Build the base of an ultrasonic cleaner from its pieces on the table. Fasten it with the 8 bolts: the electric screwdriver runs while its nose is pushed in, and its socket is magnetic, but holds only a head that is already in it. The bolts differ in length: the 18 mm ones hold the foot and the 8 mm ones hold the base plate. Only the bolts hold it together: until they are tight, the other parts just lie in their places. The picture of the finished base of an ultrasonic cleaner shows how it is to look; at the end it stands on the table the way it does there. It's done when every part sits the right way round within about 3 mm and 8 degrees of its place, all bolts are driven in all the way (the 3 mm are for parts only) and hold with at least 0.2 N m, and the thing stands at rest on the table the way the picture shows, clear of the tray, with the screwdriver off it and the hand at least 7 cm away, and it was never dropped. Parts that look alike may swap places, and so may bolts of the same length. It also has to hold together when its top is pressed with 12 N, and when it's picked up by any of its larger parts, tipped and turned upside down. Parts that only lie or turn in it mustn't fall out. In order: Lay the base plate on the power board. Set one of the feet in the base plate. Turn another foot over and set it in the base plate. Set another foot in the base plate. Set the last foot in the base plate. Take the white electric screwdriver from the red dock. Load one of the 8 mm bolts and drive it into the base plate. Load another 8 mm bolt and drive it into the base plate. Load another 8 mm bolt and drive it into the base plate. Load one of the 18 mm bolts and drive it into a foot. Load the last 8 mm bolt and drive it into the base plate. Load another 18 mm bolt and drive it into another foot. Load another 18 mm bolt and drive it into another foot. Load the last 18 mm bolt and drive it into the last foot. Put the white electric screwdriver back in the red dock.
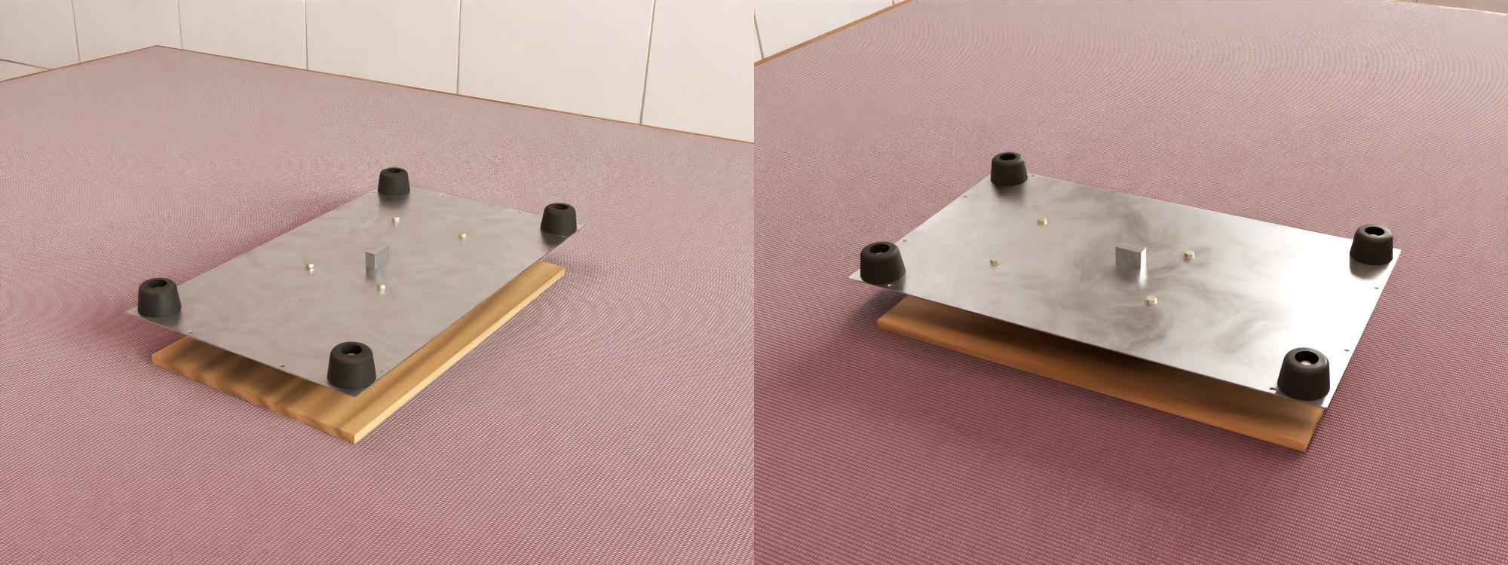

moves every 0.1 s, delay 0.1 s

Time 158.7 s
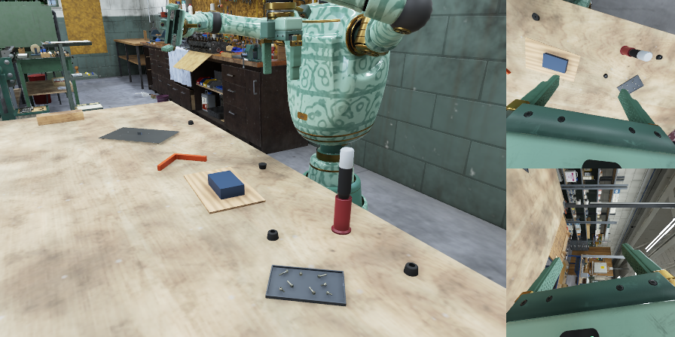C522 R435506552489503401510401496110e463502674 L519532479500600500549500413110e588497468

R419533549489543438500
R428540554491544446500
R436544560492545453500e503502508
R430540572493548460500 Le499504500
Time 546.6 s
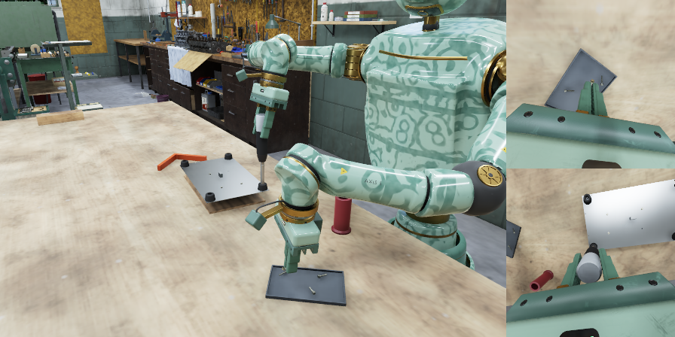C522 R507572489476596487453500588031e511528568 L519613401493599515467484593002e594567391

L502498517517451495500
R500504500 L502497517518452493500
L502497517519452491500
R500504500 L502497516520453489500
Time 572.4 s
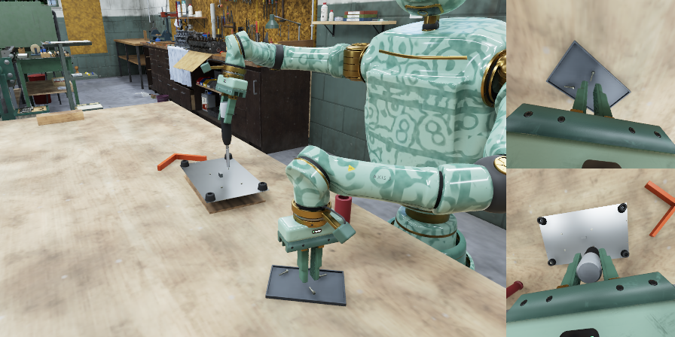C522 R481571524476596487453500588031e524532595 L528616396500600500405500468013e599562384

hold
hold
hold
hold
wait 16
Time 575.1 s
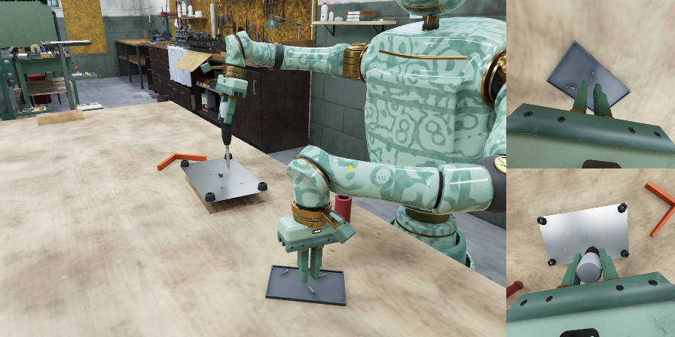C522 R481571524476596487453500588031e524532596 L528616396500600500405500468013e599562384

R501501501 L502503497500499500500
R501502501 L501505496
R501502500 L501505496
R501502500 L501505498
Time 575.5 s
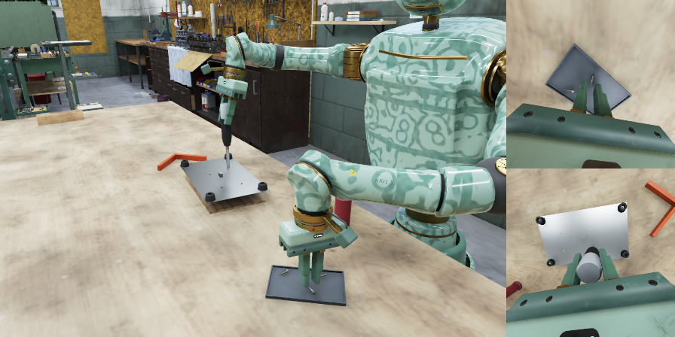C522 R481572524476596487453500588031e525532596 L528618395500600500405501468013e600563384

R501503500 L501504499
R501504500 L501504500
R500505500 L501504500
L500503500
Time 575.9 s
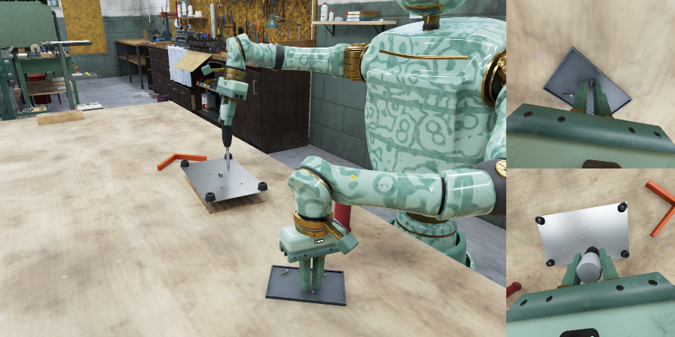C522 R481573524476596487453500588031e525532596 L528620394500600500405501468013e600564385

R500503501 L500502500
R501502501
hold
hold
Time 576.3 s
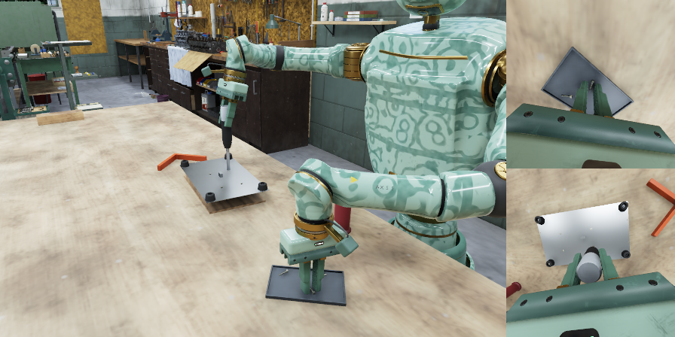C522 R481574524476596487453500588031e525533596 L528621394500600500405500468013e600565385

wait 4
R501502500
hold
hold
R500502500
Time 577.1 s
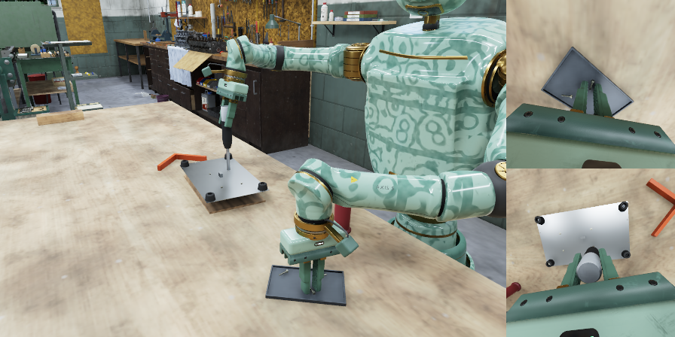C522 R481574524476596487453500588031e525533596 L528621394500600500405500468013e600565385

hold
hold
hold
hold
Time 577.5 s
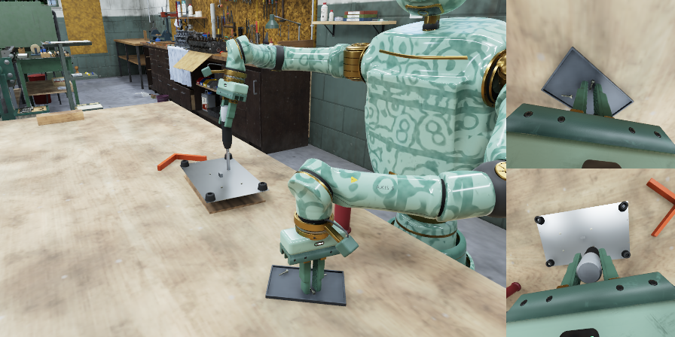C522 R481574524476596487453500588031e525533596 L528621394500600500405500468013e600565385

hold
hold
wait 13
R501503500
L500501501
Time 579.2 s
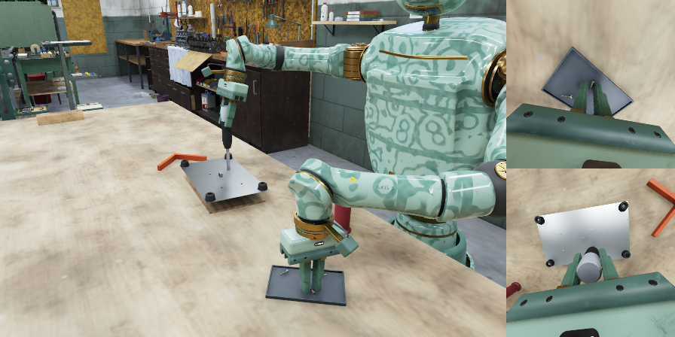C522 R481574524476596487453500588031e525533596 L528621394500600500405500468013e600565385

hold
R500503500 L500502501
R500504500
hold
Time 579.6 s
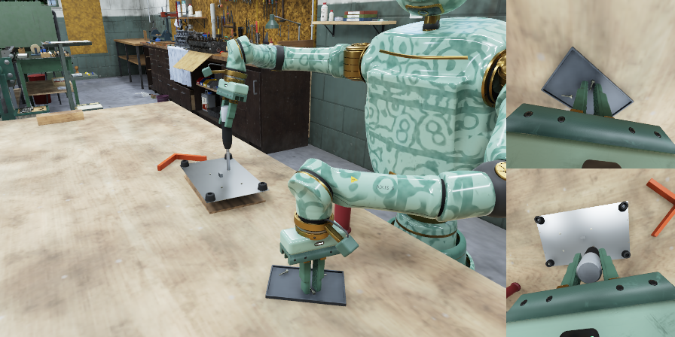C522 R481574524476596487453500588031e525533596 L528621394500600500405500468013e600565385

R500504500
hold
hold
R500504500
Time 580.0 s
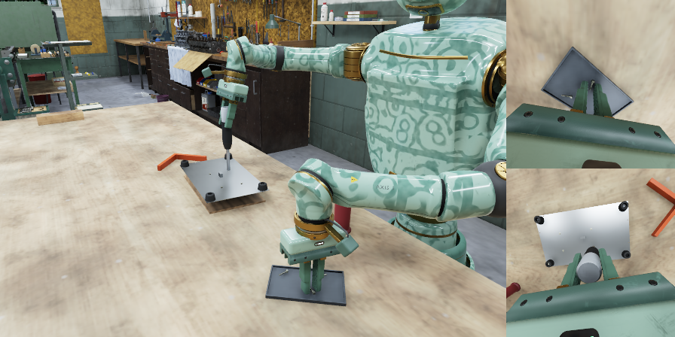C522 R481575524476596487453500588031e525533596 L528621394500600500405500468013e600565385

hold
hold
R500504500
R499505500
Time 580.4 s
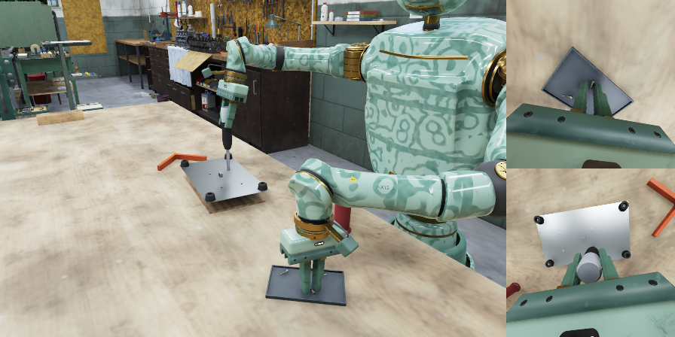C522 R481575524476596487453500588031e525533596 L528621394500600500405500468013e600565385

hold
hold
R500505500
hold
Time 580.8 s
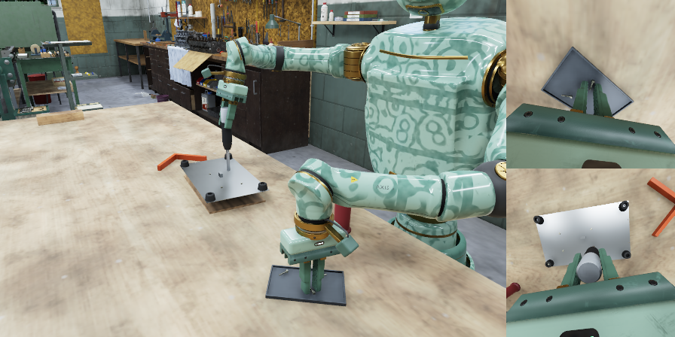C522 R481575524476596487453500588031e525533596 L528621394500600500405500468013e600565385

hold
hold
hold
hold
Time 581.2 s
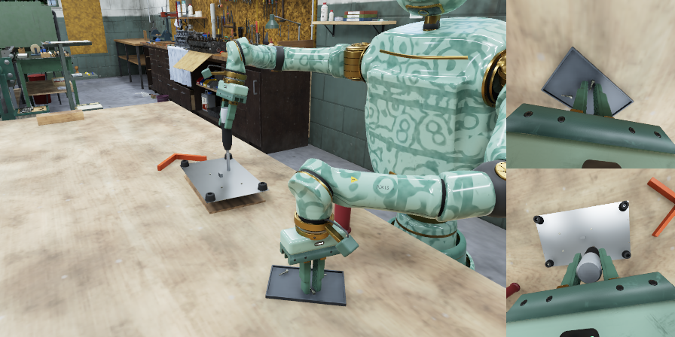C522 R481575524476596487453500588031e525533596 L528621394500600500405500468013e600565385

hold
hold
hold
hold
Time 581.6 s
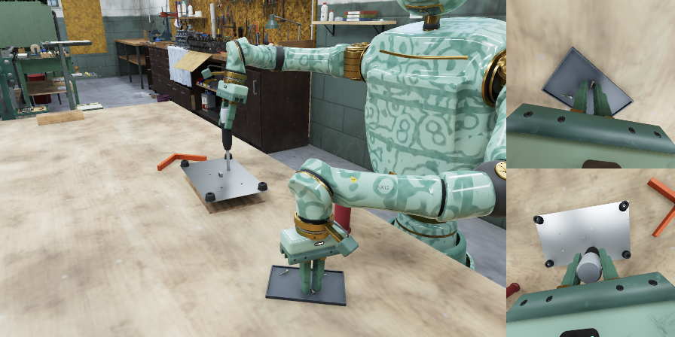C522 R481575524476596487453500588031e525533596 L528621394500600500405500468013e600565385

hold
hold
hold
hold
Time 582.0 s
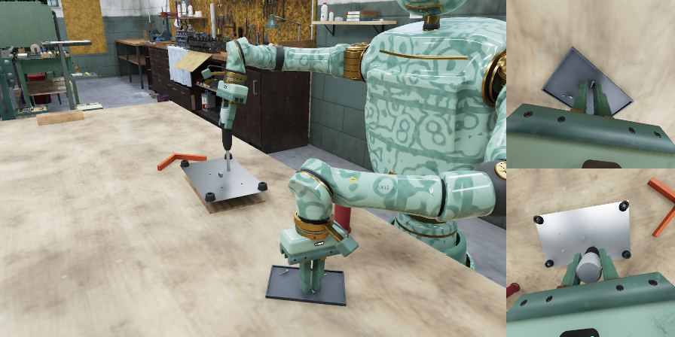C522 R481575524476596487453500588031e525533596 L528621394500600500405500468013e600565385

hold
hold
hold
hold
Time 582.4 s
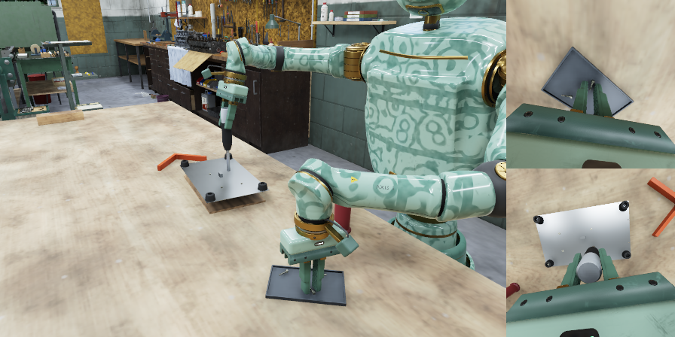C522 R481575524476596487453500588031e525533596 L528621394500600500405500468013e600565385

hold
hold
hold
hold
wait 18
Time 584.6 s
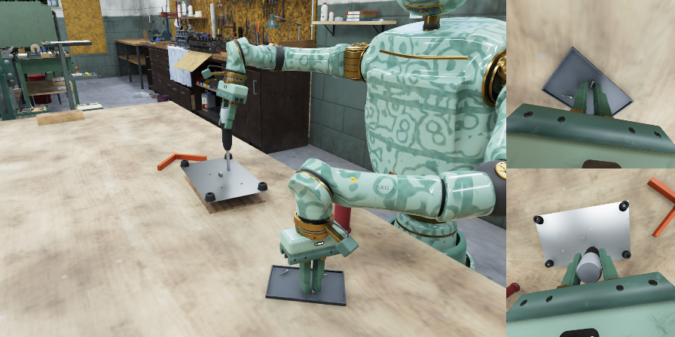C522 R481575524476596487453500588031e525533596 L528621394500600500405500468013e600565385

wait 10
L500502501500500500497
R500502500 L500502501500500500505
R500499501 L500502500500500500505
R500493501 L500502500500500500505
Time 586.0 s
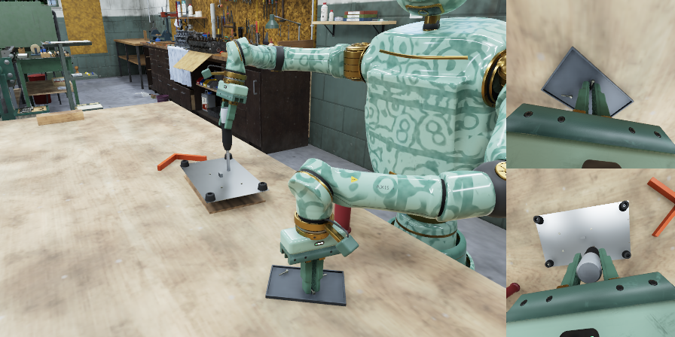C522 R481575524476596487453500588031e525533596 L528621394500600500405500468008e600565385

R501487500 L500502500500500500505
R501481500 L500502500500500500505
R501481499
R500488499
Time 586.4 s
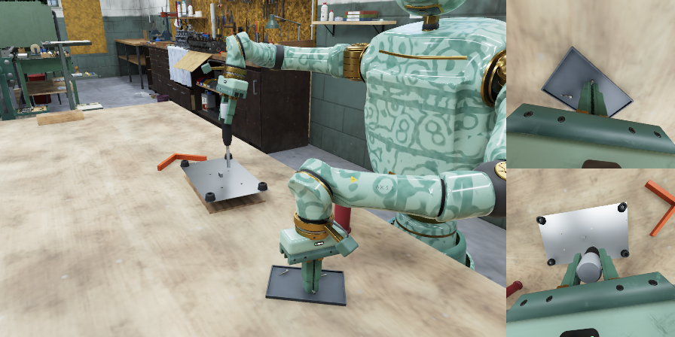C522 R481571524476596487453500588031e524532596 L528621394500600500405500468002e600565385

hold
hold
L500501500
L500498500
L500494500
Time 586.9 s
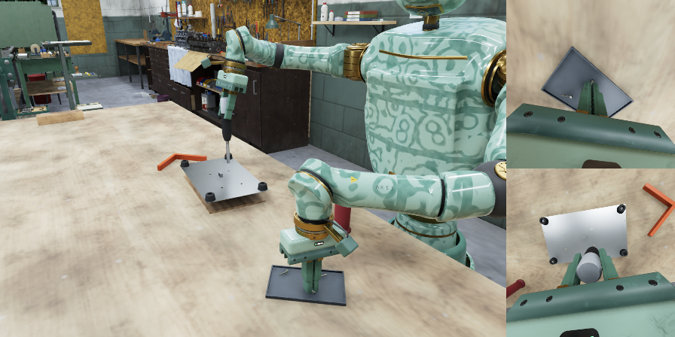C522 R481568524476596487453500588031e524531595 L528621394500600500405500468002e600565385

L500488502501497501500
L500484505503492501500
L500485510507483502500
R501499501 L500488515512475503500
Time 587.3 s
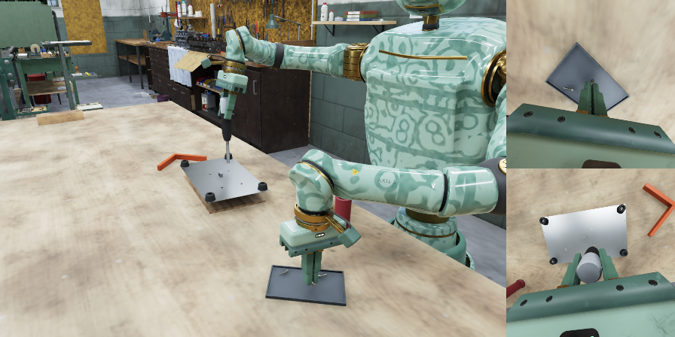C522 R481568524476596487453500588031e524531595 L528616396499600503408500460002e600563384

L500492519516466503500
L500495523520460502500
L500497525523456499500
L500497525525456497500
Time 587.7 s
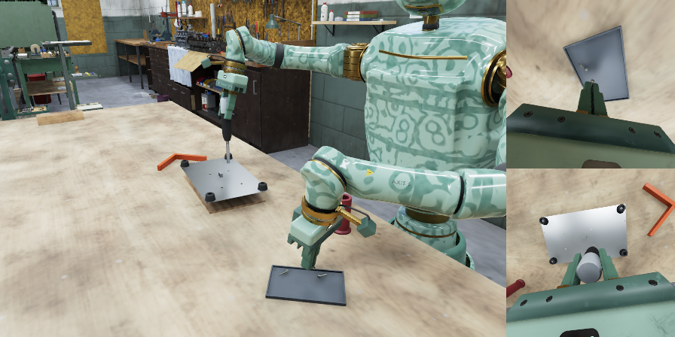C522 R481568524476596487453500588031e524531595 L528613404488596524440512421002e605563381

L499497525527457494500
L499497526528459492500
L499496526529460489500
L499495525531462486500
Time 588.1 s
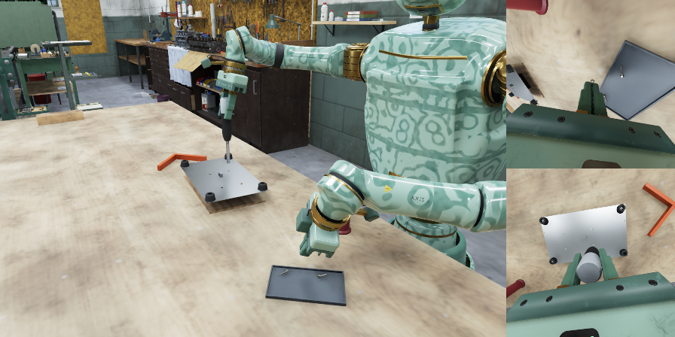C522 R481568524476596487453500588031e524531595 L527612415475584548498549413002e612568379

L499494525533464484500
L499494526534467482500
L500494525534470480500
L500494524535472478500
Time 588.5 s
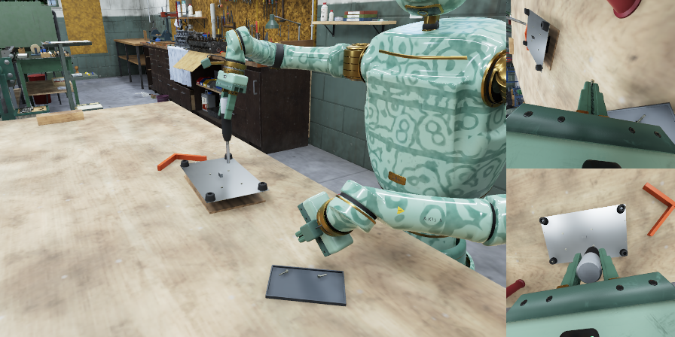C522 R481568524476596487453500588031e524531595 L527610425465565568550574456002e618573379

L500495524537475476500
L500494524538478474500
L500493524538481473500
L500492523537484472500
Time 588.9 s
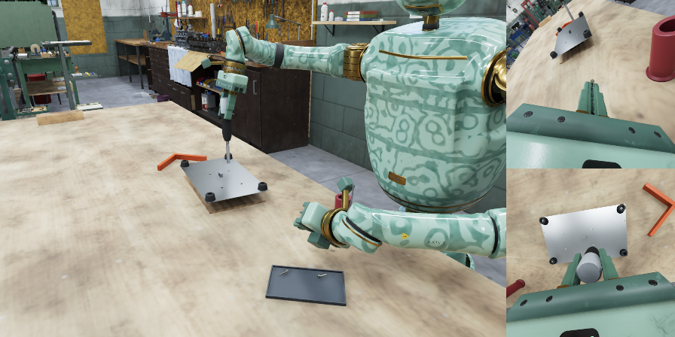C522 R481568524476596487453500588031e524531595 L527607435457539582582555516002e622579382

L499493521535488475500
L499495519530492478500
L499497515522495484500e501516514
L499497511514497490500
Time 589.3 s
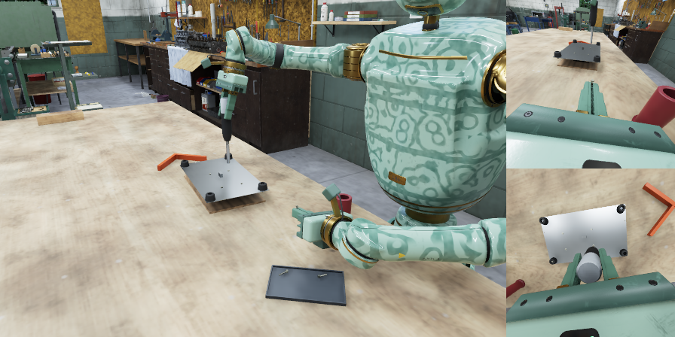C522 R481568524476596487453500588031e524531595 L526605444454515587589508546002e623584387

L499498507507498495500e501510510
L499499503
hold
hold
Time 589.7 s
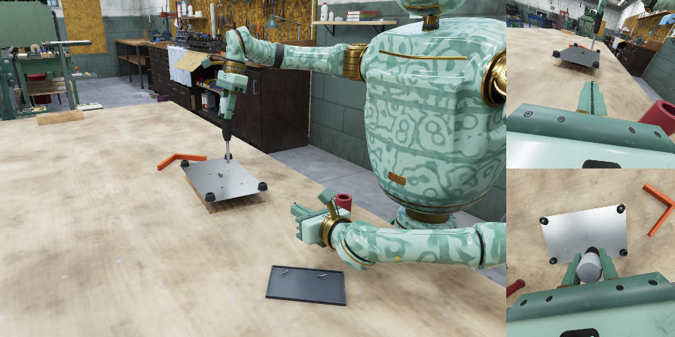C522 R481568524476596487453500588031e524531595 L526605446452510587588498548002e623589391

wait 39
R501498499
R504497494
R508496487
R513495477
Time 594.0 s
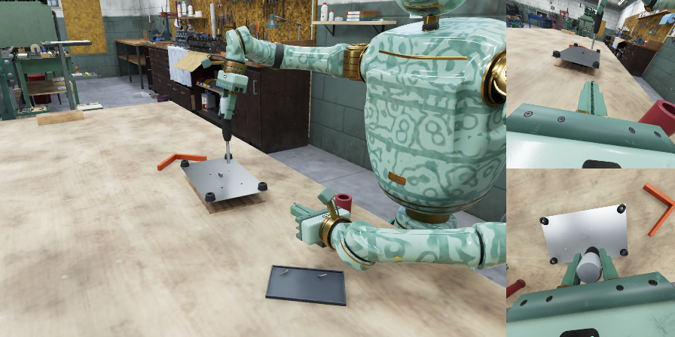C522 R481568523476596487453500588031e524531595 L526605446452511587588498548002e623589391

R517493468
R522492460
R526491455
R530490453
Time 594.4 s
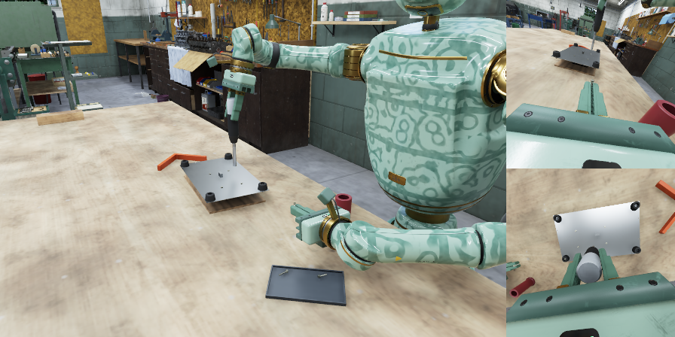C522 R488566511476596487453500588031e518529586 L526605446452511587588498548002e623589391

R531489453
R531489453
R529489454
R527490454
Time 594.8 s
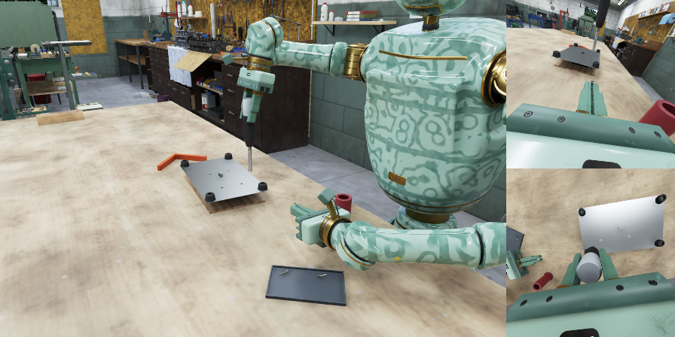C522 R500562491476596488453500588031e511523569 L526605446452511587588498548002e623589391

R527490454e496488451
R527490454
R528491454
R528490454
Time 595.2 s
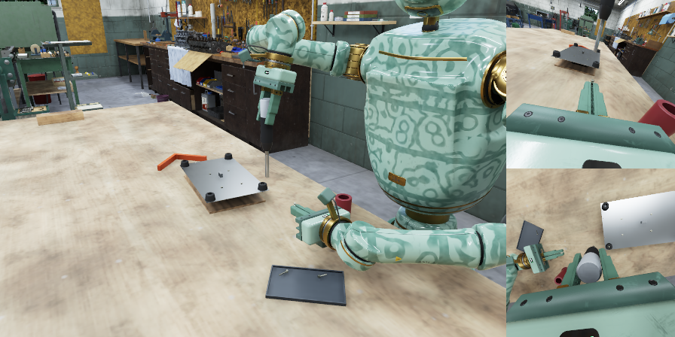C522 R511559471476596488453500588031e509517548 L526605446452511587588498548002e623589390

R528492455
R524494460
R519497468e510499466
R512501479
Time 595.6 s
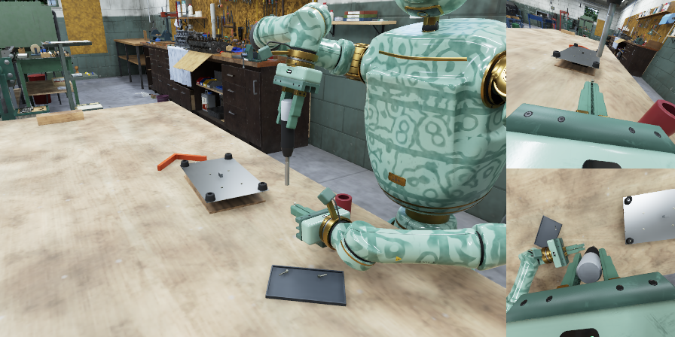C522 R522556452476596488453499588031e513511528 L526605446452511587588498548002e623589390

R507505487
R503505494
R501504499
R500503501
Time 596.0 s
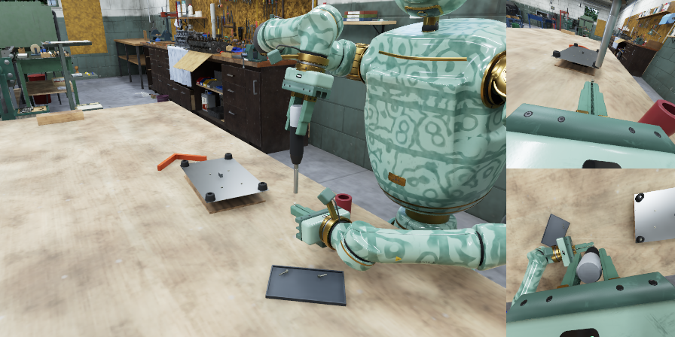C522 R525558445476596487453500588031e515513521 L526605446452511587588498548002e623589390

hold
hold
hold
hold
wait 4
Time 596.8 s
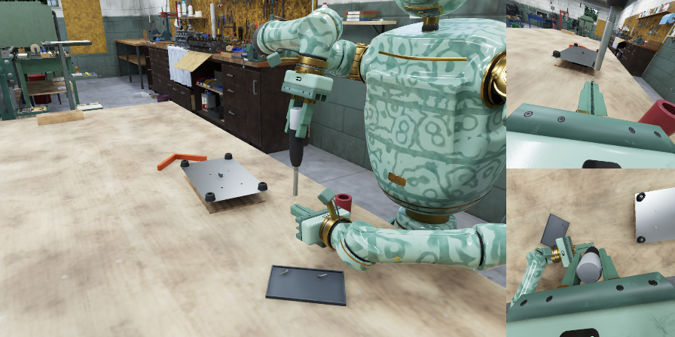C522 R525559445476596487453500588031e515513521 L526605446452511587588498548002e623589390

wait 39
R501500501
R500502500
R500504500
R500506501
R501507501
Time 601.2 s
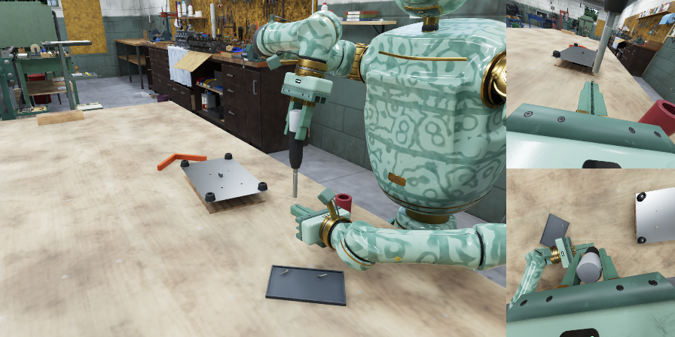C522 R525560445476596487453500588031e515514521 L526605446452511587588498548002e623589390

R501506500
R501504500
R501503500
R500502501 L501499501
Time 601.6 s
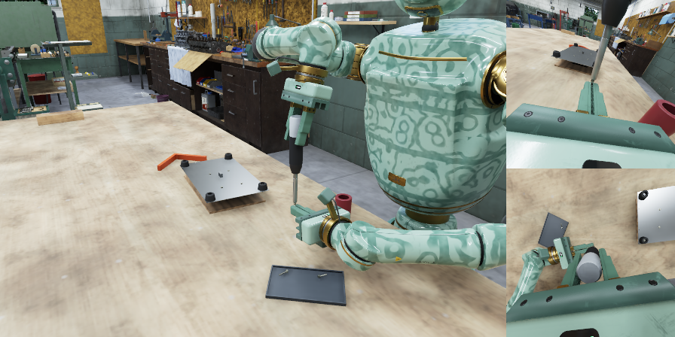C522 R525563445476596487453500588031e514516521 L526605446452511587588498548002e623589390

R500502501
R501502501
R501503501
R501505500
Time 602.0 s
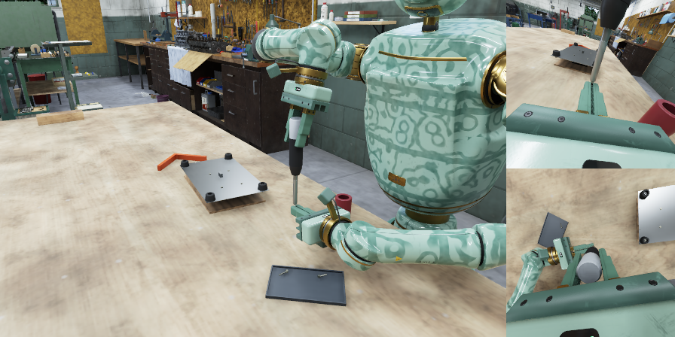C522 R525564445476596487453500588031e514517521 L526605446452511587588498548002e623589390

R500507500 L500497500501500501500
R500507500
R500507501
R501504501
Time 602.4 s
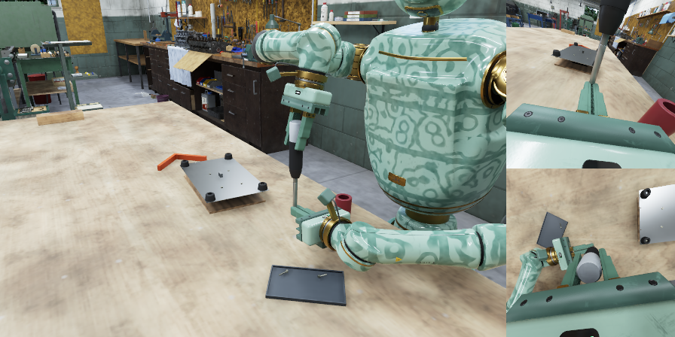C522 R525566445476596487452500588031e514518521 L526605446453511587588498548002e623589390

R501501501
R501499500
R501498500 L500497500501500500500
R501499500
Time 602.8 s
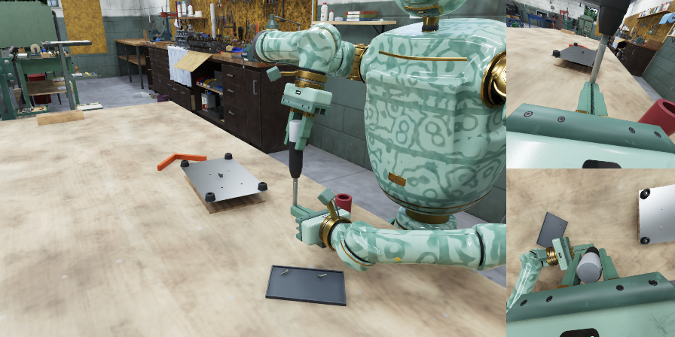C522 R525566445476596487452500588031e514518521 L526605446453511587588498548003e623589390

L501498501
hold
hold
hold
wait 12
